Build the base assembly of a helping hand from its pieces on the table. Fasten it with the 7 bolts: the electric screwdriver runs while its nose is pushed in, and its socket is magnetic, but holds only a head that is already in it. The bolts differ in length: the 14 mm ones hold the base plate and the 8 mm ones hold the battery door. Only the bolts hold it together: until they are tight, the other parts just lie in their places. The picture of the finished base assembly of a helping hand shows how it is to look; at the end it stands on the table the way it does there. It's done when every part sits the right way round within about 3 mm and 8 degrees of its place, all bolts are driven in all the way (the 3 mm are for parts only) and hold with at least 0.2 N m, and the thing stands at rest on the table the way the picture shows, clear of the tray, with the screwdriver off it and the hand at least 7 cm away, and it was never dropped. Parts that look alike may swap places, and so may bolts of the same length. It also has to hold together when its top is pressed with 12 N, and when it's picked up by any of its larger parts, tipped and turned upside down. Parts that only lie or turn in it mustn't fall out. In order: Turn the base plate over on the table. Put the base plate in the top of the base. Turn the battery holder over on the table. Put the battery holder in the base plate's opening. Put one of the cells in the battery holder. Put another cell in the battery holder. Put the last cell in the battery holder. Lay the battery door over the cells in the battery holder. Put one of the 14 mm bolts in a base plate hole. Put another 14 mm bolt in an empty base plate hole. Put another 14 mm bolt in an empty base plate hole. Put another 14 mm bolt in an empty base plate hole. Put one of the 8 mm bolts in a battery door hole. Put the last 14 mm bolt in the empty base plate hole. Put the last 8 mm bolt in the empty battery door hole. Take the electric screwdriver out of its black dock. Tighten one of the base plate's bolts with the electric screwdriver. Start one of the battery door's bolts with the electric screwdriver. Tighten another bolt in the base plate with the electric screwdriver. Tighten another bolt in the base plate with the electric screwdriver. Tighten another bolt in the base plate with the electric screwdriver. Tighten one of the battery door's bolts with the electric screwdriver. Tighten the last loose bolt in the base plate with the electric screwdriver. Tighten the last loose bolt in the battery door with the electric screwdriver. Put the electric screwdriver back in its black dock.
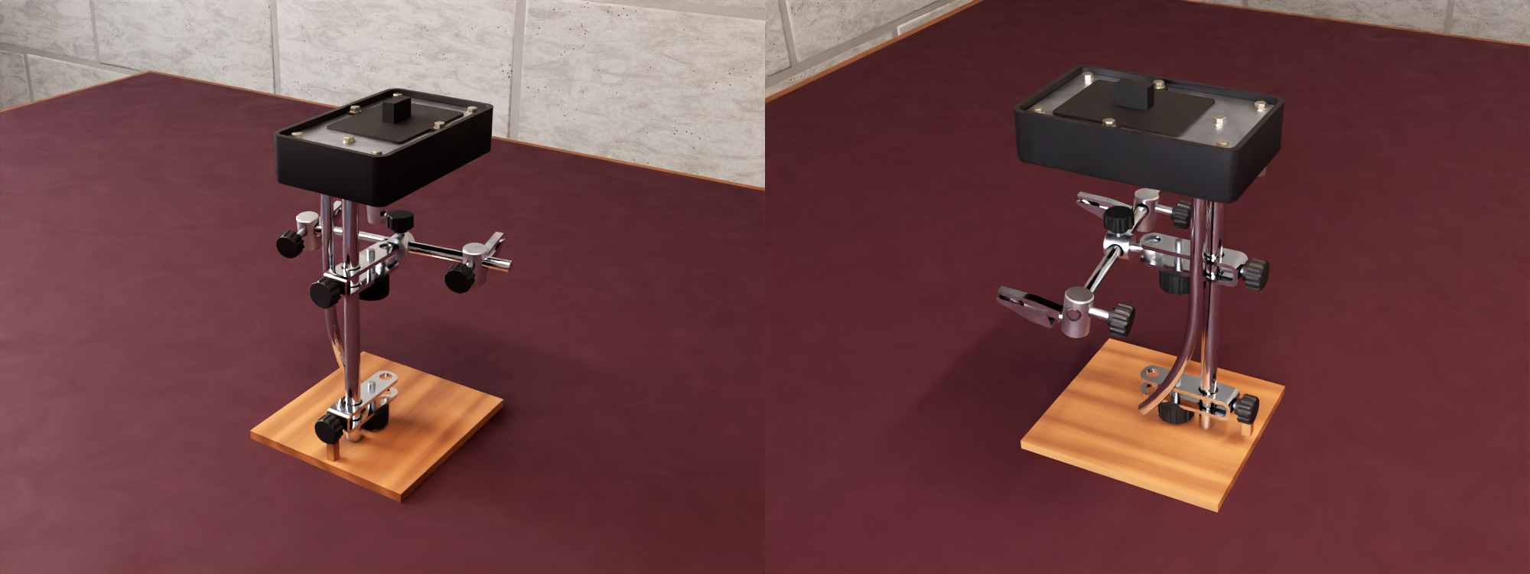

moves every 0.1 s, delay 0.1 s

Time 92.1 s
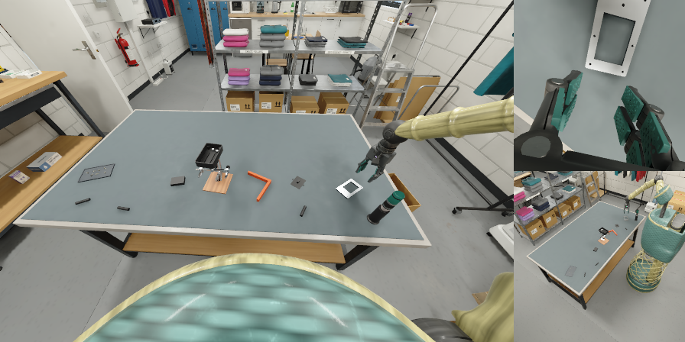C548 R631653384499600500452500587055e653517295 E503548

hold
hold
hold
R495496500500500499500
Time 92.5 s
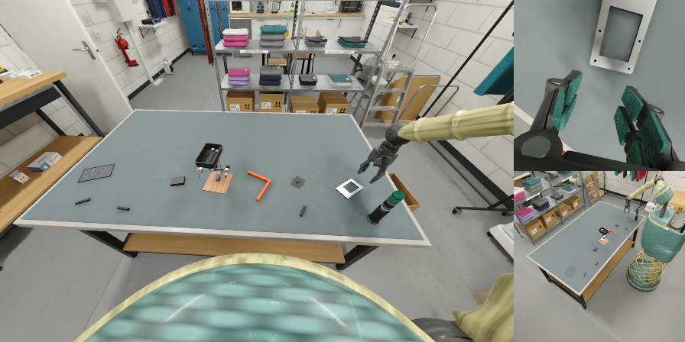C548 R632655384498600500452499588055e653519294 E503548

hold
hold
hold
hold
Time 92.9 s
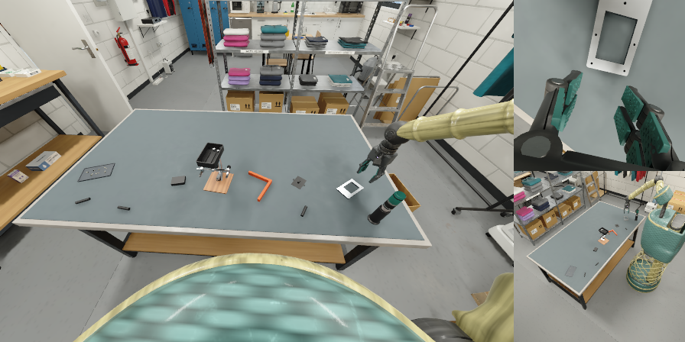C548 R633653384499600500452500588055e655518294 E503548

hold
hold
hold
hold
